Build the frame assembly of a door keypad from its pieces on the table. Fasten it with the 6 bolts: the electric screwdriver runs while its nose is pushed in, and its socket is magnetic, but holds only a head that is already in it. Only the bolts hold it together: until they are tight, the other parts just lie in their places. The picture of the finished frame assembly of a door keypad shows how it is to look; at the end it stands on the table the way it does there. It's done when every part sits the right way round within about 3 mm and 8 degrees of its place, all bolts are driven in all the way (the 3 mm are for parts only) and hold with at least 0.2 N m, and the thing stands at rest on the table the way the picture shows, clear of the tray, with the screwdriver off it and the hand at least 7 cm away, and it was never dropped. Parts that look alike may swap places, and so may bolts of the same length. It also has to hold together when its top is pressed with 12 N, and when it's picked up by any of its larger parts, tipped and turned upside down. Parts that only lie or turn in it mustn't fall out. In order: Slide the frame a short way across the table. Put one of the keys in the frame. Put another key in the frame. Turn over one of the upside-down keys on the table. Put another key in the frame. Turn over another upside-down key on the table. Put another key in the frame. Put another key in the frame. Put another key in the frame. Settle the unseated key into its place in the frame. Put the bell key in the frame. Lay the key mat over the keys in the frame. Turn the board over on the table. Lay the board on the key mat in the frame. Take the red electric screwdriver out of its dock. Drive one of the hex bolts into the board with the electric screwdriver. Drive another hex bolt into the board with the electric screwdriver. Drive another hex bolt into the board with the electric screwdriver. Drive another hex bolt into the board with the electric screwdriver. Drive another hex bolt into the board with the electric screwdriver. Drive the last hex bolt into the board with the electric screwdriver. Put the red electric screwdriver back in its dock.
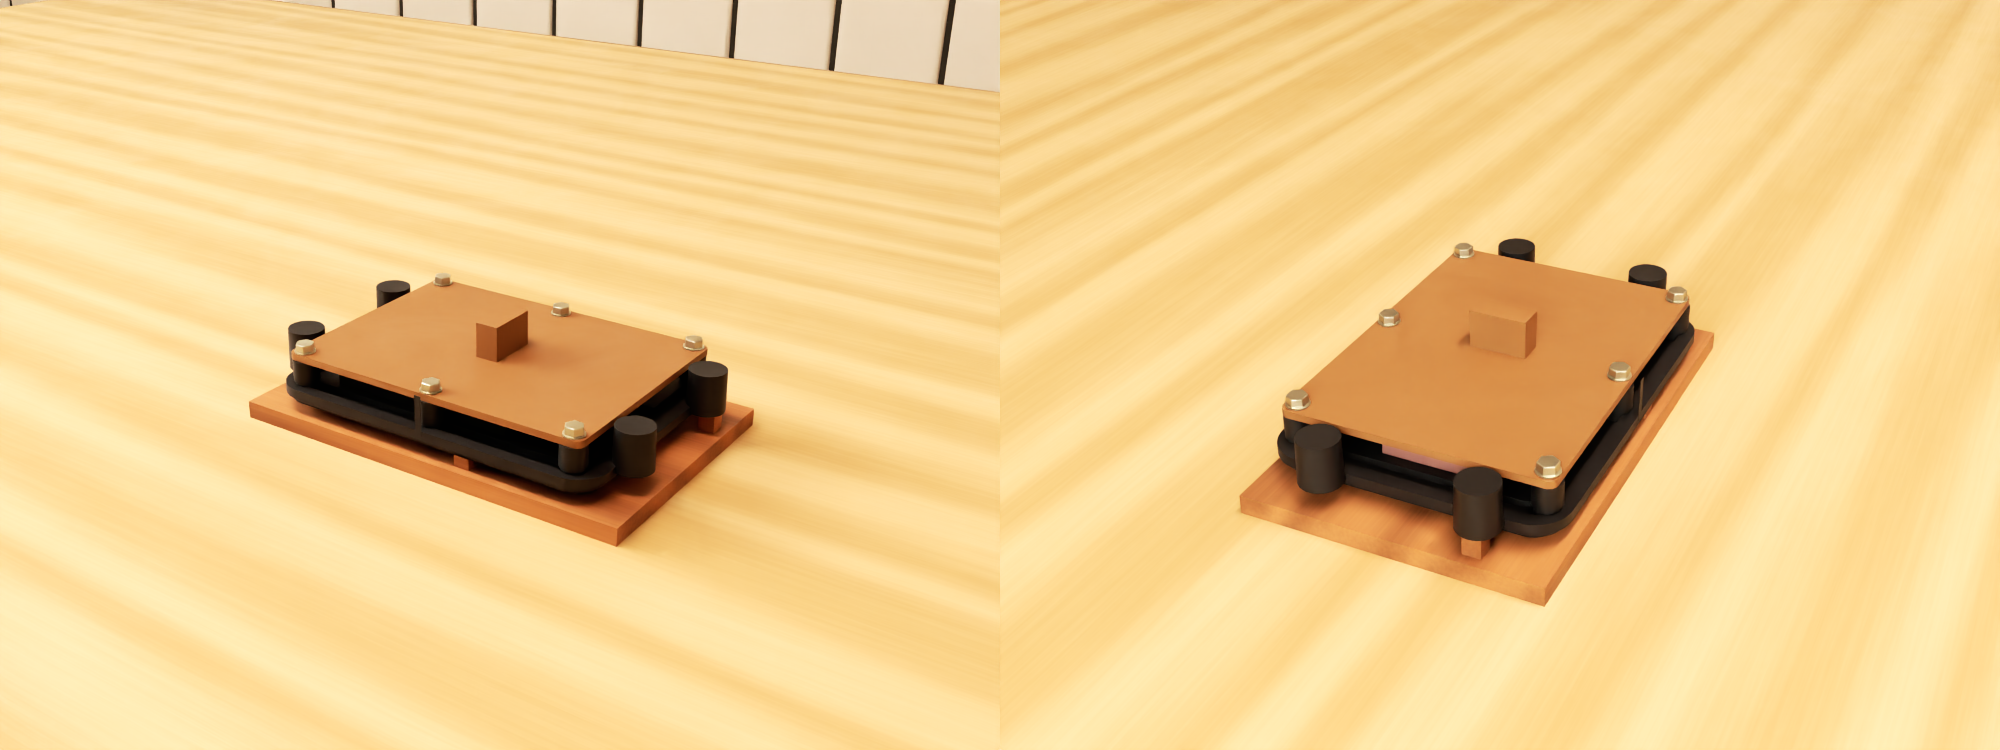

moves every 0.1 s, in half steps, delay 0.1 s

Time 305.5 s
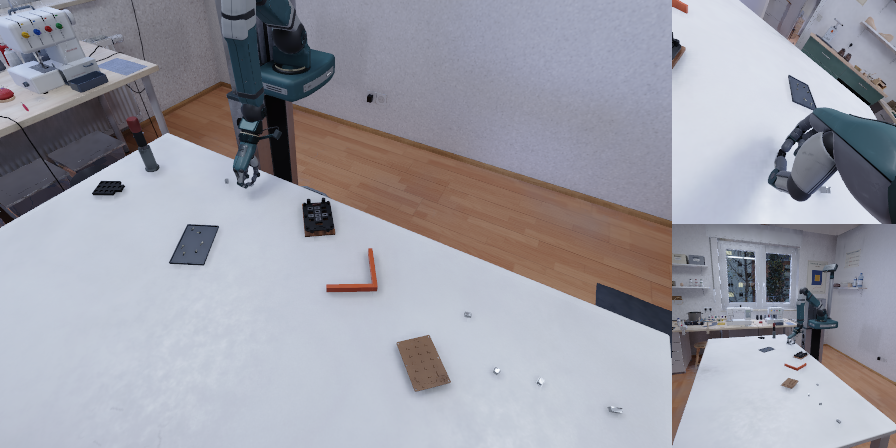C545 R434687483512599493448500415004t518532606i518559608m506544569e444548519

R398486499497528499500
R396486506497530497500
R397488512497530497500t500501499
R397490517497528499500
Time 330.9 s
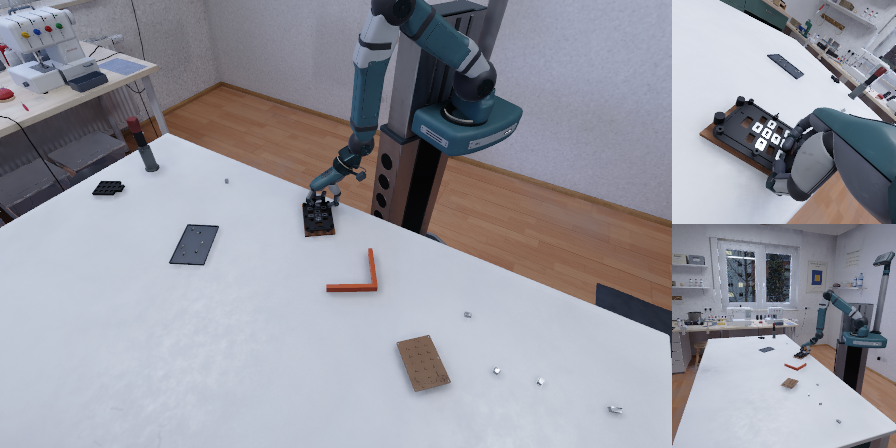C545 R497690459501598482400500494011t518528607i518563608m506544569e536552477

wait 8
Rt500505500i501495500m500499506
R502498501
R502496501t500505500i501495500
Ri500496500
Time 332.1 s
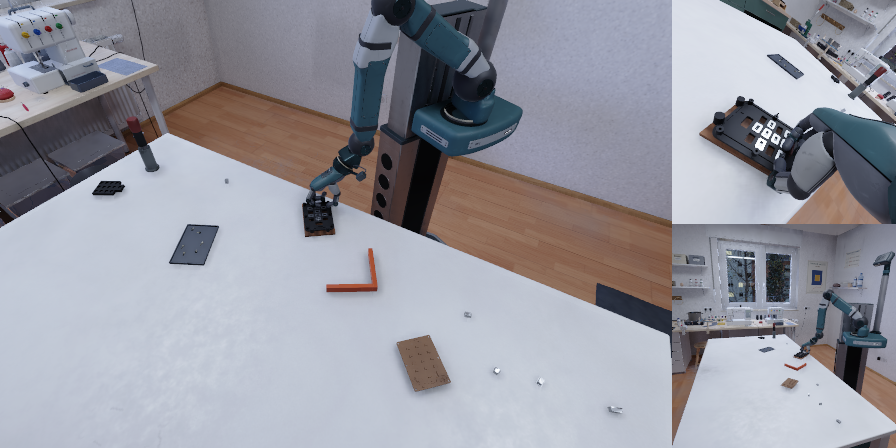C545 R497690459501598482400500494005t518532607i518560608m506543573e536552477

Rt500502500
Rt500502500
Rt500503500
Rt500499499i500499499
R500502500t500501498i501497498m500500498
Rm500500497
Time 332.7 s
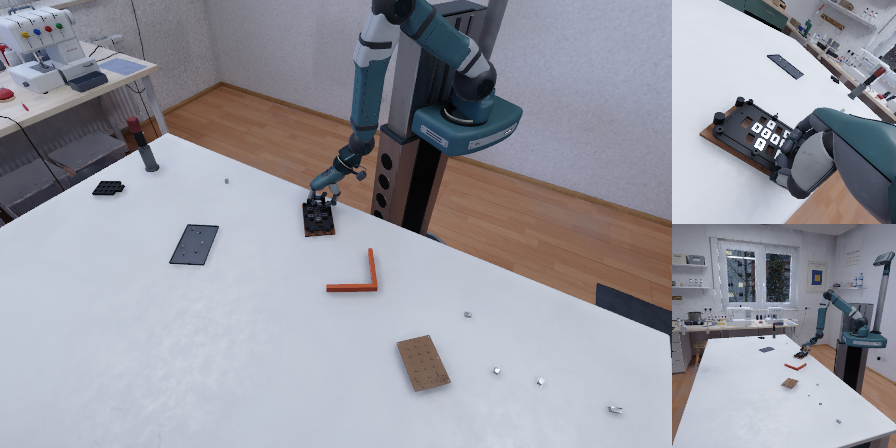C545 R497690459501598482400500494000t518536607i518557608m506543574e536551477

R500502500m500500497
Rm500500497
Ri500499500m500500497
Rm500500497
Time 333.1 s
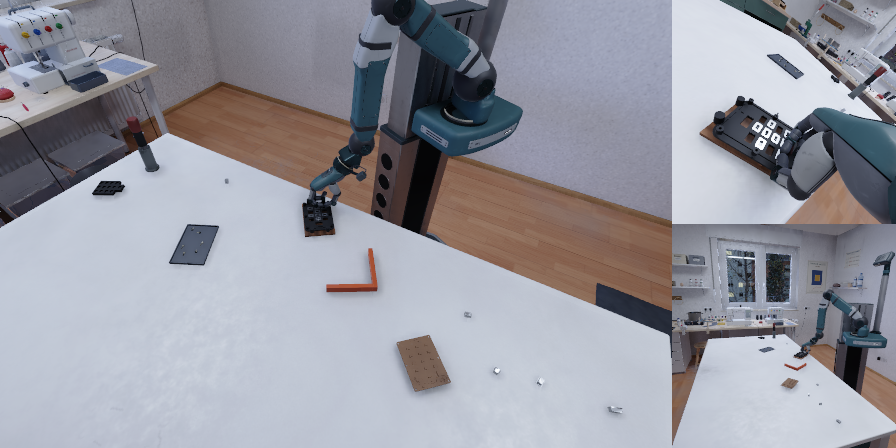C545 R497690459501598482400500494000t518537605i519554606m506543570e536552477

Rt500501500m500500497
Rt500501502i499503502m500499504
Rm500499504
hold
Rm500500502
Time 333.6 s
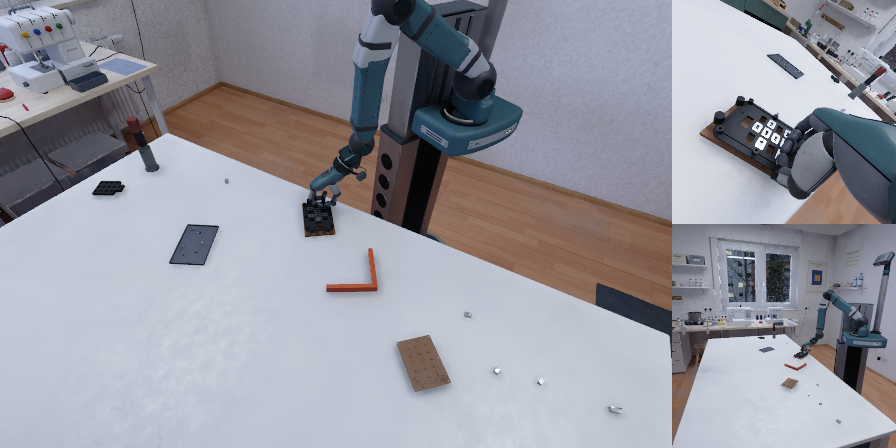C545 R497690459501598482400500494000t518537606i519556608m506542571e536552477

Rm500501502
hold
hold
Rm500501501
Rt499500499
hold
hold
hold
hold
Rt500500501
hold
hold
hold
Rt501500500
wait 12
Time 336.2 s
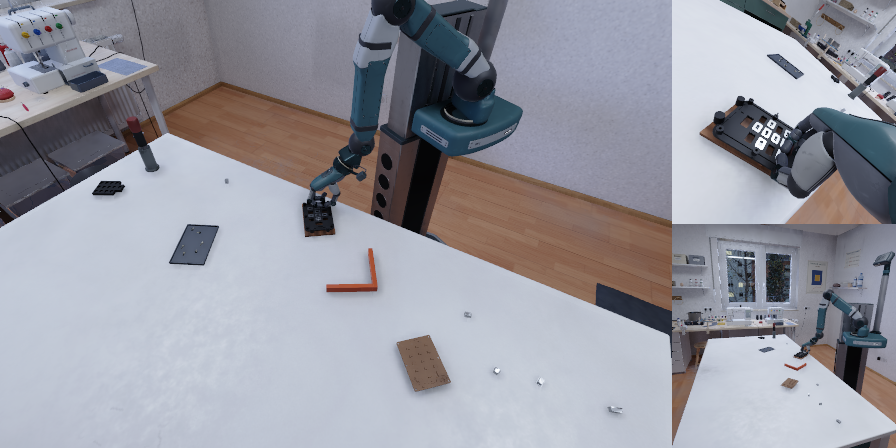C545 R497690459501598482400500494000t518538607i518557608m507543574e536552477

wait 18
R500494500t500495500i500505500
R500478500
R504466493500498500500t499490500i499509500
R514460478502492501500t499491501i498508500
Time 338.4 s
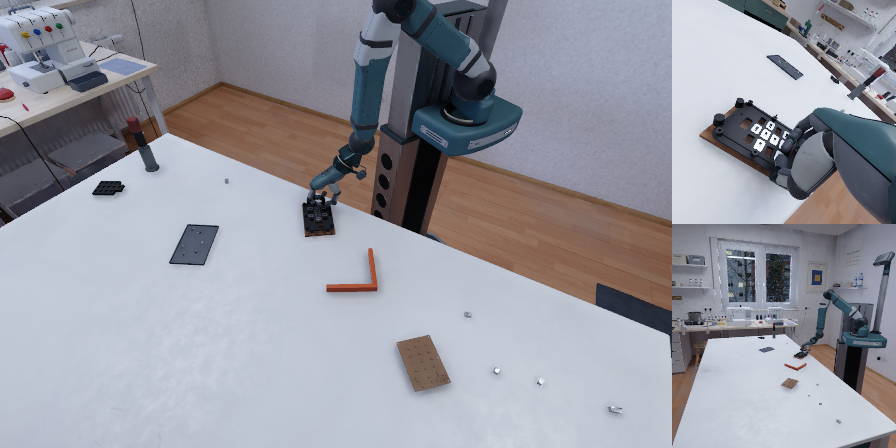C545 R497688459501598482400500494002t518535607i518560608m507544574e537550477

R517468455503484500500
R515486429503478500500t500497500
R514498409504472501500t500499499i500501499
R519502401504470501500
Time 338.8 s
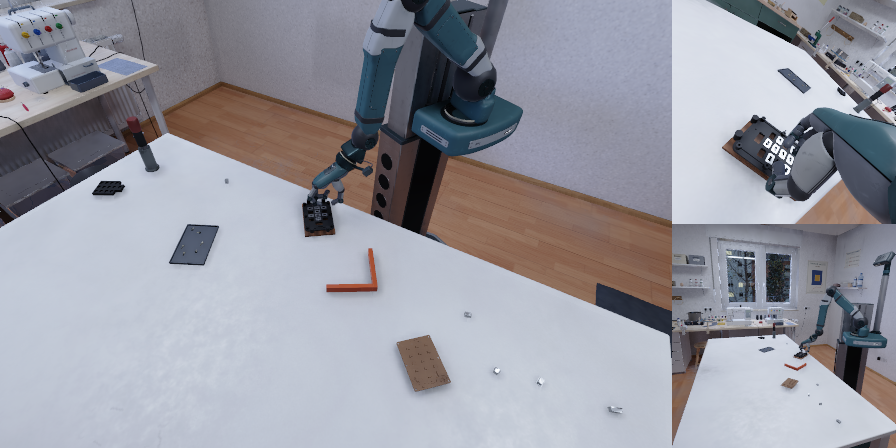C545 R500682450502599484401500484015t517526607i517568608m507544574e543545473

R524502400504470501500
R529500401503472503500
R536498402502472501500
R543498406502472501500
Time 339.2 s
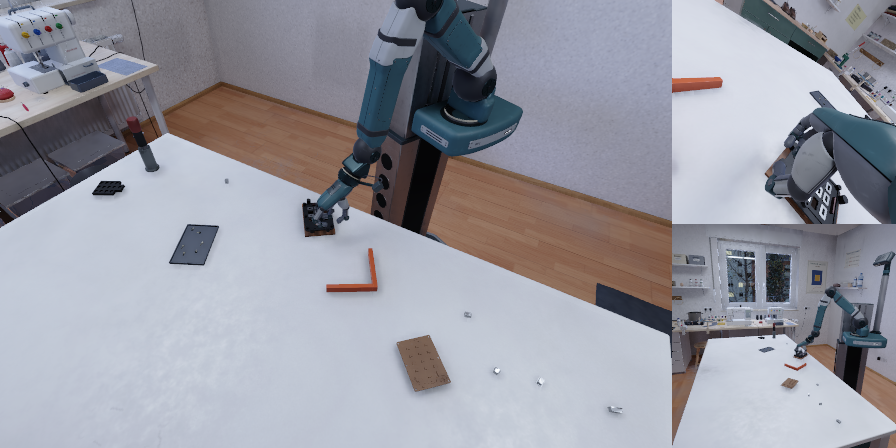C545 R504682429504599488408500462015t517526606i517568607m507544574e547546462

R548498407503472503500
R551496409503472503500
R554496412502472501500
R557498414502474501500
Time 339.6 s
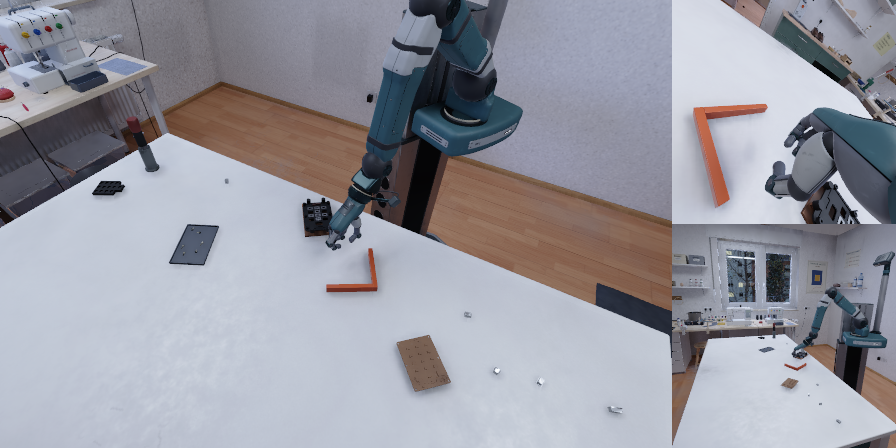C545 R513682410505600492418500443015t517526606i517568607m507544574e554547453

R561500415502474501500
R564500415502472501500
R567502418502472501500
R569502422500474503500
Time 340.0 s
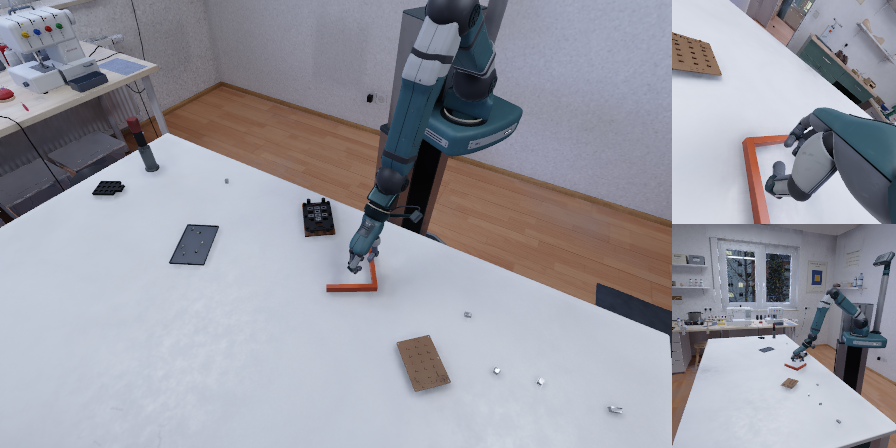C545 R526682392505600495431500427015t517526606i517568607m507544574e561548445

R572500427500474503500
R575498430502474501500
R578500432502476501500
R580500437500476503500
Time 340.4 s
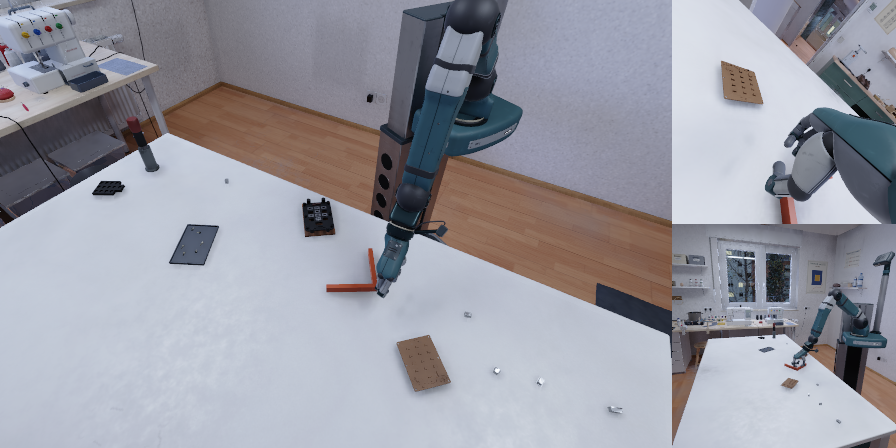C545 R540682376503600498447500415015t517526606i517568607m507544574e569550437

R583500442500474503500
R586500445500476503500
R586502447502476501500
R581504453502478501500
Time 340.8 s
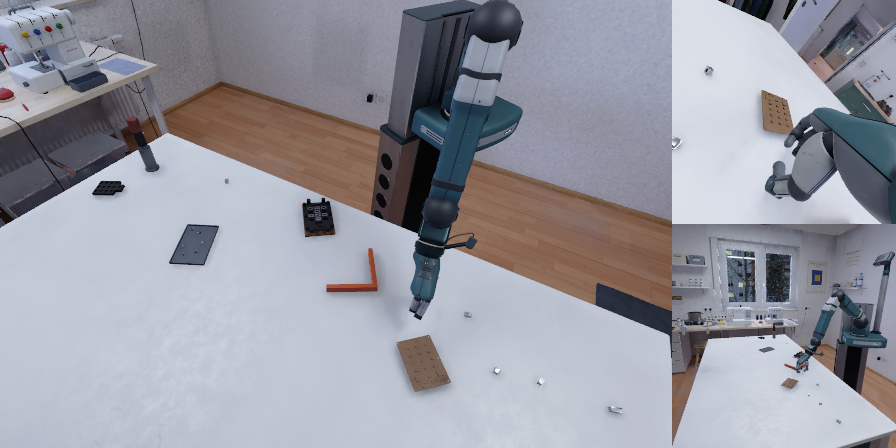C545 R557682363501600499464500407015t517526606i517568607m507544574e578552432

R566510459499482502500
R544520469500490500500
R527524481500494500500
hold
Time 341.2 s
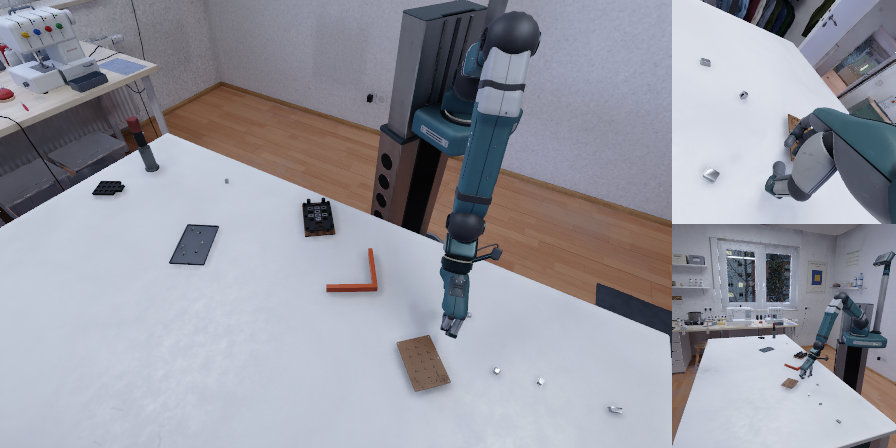C545 R571685355500600500476500403015t517526606i517568607m507544574e585556427

R504502498
hold
hold
hold
hold
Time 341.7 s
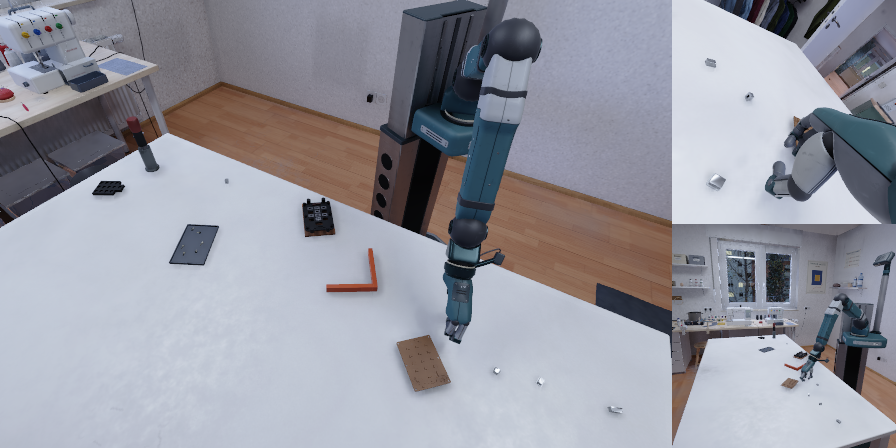C545 R572686353500600500478500403015t517526606i517568607m507544574e585558426

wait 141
R498500496500504497500t500501500
R496500486497510495500t500503499i500497499m500500499
R494498476495514490500t500507498i501494498m500500497
R493496468492520488500t501509497i502492497
